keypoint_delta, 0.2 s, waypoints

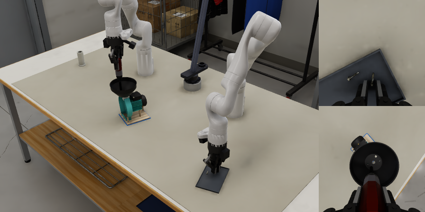R -225 789 1595, 1 100 -1, -27 -1 -96, 30. L 189 1066 1168, 0 100 0, 79 0 61, 12. Camera 1095, -2 54 84, 100 4 0

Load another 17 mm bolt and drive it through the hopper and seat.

R500503500497501490503501510 L500500500500500500500500500
